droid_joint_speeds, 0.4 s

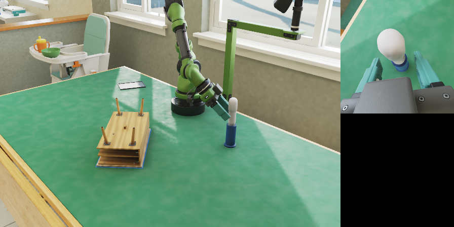R joints 3 17 54 129 40 45 -126, 127 351 142, -38 60 -71, 84 54 0, 62. Camera 1105 1139 717, -59 -68 -42, -76 66 0

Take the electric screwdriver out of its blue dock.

[-0.18, 0.15, -0.02, -0.02, 0.07, -0.24, 0.09, 0.34]
